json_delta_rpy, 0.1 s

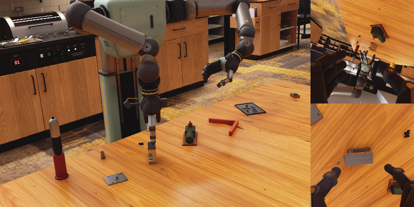R 608 -232 101, -1 0 -100, -87 50 1, 85, tips 0 -52 145, 23 102 129, 0 51 147, -23 102 129. L 453 168 193, 8 -88 -46, 94 22 -26, 61, tips 0 41 145, 23 -38 147, 0 -38 147, -23 -38 147. Base. Camera 1766 -872 660, -82 47 -32, 51 86 -6

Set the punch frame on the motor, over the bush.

{"right": {"position": {"x": 1.1, "y": -0.6, "z": -3.6}, "grip": 0.68}, "left": {"position": {"x": 0.9, "y": -2.9, "z": 1.6}, "rotation": {"roll": 3.5, "pitch": -6.9, "yaw": -4.1}, "grip": 0.59}}
